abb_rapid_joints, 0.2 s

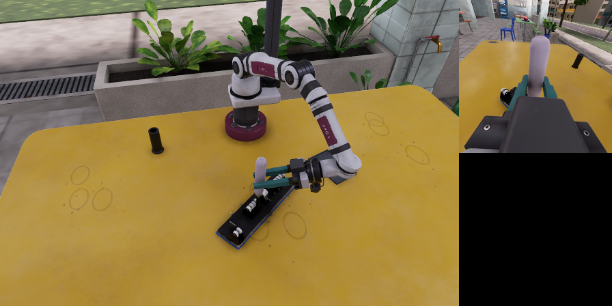R joints -19 65 65 -103 128 90, 439 -62 166, -22 -94 -27, -98 22 2, 29. Camera 1053 -237 860, -73 11 -68, 18 98 -2
MoveAbsJ [-18.8,65.3,64.6,-103.3,128.2,90.5], vmax, fine, tool0;
g_MoveTo 29.4;

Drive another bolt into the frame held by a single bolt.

MoveAbsJ [-18.6,65.7,63.9,-104.0,128.6,89.7], vmax, fine, tool0;
g_MoveTo 0.0;
